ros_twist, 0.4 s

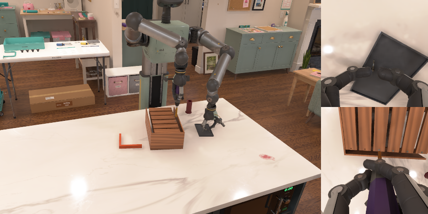R 568 -121 1037, 4 0 -100, -99 13 -4, 23, tips 0 -10 144, 23 -9 141, 0 31 146, -23 -9 141. L 577 121 780, -2 6 -100, 9 -99 -6, 8, tips 0 14 129, 23 -102 129, 0 -12 130, -23 -101 131. Base. Camera 1864 -816 1729, -81 36 -46, 38 92 5

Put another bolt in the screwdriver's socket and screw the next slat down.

right_twist: {linear: {x: 0.000, y: 0.000, z: 0.000}, angular: {x: 0.00, y: 0.00, z: 0.00}}
right_gripper: {position: 0.008}
right_thumb: {thumb_x: 0.000, thumb_y: 0.000, thumb_z: 0.000}
right_index: {index_x: 0.000, index_y: 0.000, index_z: 0.000}
right_middle: {middle_x: 0.000, middle_y: 0.000, middle_z: 0.000}
right_ring: {ring_x: 0.000, ring_y: 0.000, ring_z: 0.000}
left_twist: {linear: {x: -0.002, y: 0.001, z: -0.036}, angular: {x: 0.01, y: -0.02, z: -0.03}}
left_gripper: {position: 0.008}
left_thumb: {thumb_x: 0.000, thumb_y: 0.000, thumb_z: 0.000}
left_index: {index_x: 0.000, index_y: 0.000, index_z: 0.000}
left_middle: {middle_x: 0.000, middle_y: 0.000, middle_z: 0.000}
left_ring: {ring_x: 0.000, ring_y: 0.000, ring_z: 0.000}
cmd_vel: {linear: {x: 0.000, y: 0.000}, angular: {z: 0.000}}
